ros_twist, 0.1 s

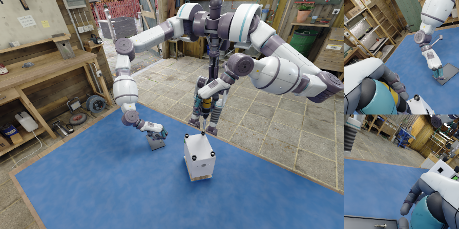R 596 -35 51, -6 21 -98, -54 82 21, 0, tips 24 44 133, 27 72 136, 9 54 93. L 515 223 356, 3 -1 -100, -80 60 -3, 26, tips 22 -33 153, 34 -76 154, 9 -82 154. Base. Camera 1087 480 843, -60 -49 -64, -60 80 -5

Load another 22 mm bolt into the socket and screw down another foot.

right_twist: {linear: {x: -0.003, y: -0.014, z: -0.071}, angular: {x: -0.09, y: 0.11, z: 0.04}}
right_gripper: {position: 0.001}
right_thumb: {thumb_x: 0.000, thumb_y: 0.000, thumb_z: 0.000}
right_index: {index_x: 0.000, index_y: 0.000, index_z: 0.000}
right_middle: {middle_x: 0.000, middle_y: 0.000, middle_z: 0.000}
left_twist: {linear: {x: 0.000, y: 0.000, z: 0.000}, angular: {x: 0.00, y: 0.00, z: 0.00}}
left_gripper: {position: 0.011}
left_thumb: {thumb_x: 0.000, thumb_y: 0.000, thumb_z: 0.000}
left_index: {index_x: 0.000, index_y: 0.000, index_z: 0.000}
left_middle: {middle_x: 0.000, middle_y: 0.000, middle_z: 0.000}
cmd_vel: {linear: {x: 0.000, y: 0.000}, angular: {z: 0.00}}
